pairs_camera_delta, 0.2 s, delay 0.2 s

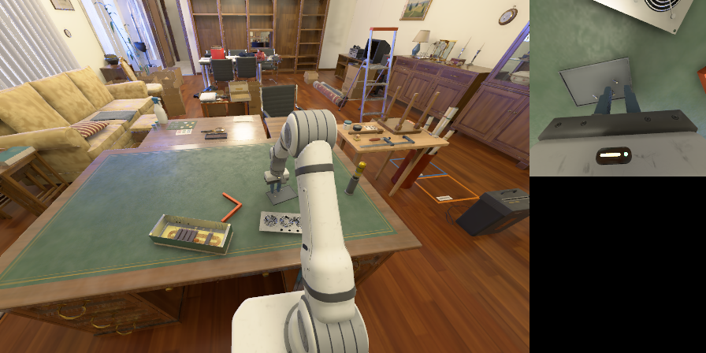R 54 70 907, -3 74 67, -95 19 -25, 23. Base. Camera 709, 0 -75 -66

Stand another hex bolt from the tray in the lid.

position x=-2 y=-3 z=-2 rotation rx=-0.5 ry=+22.2 rz=+18.6 | base forward=+0 left=+0 turn_left=+0.0
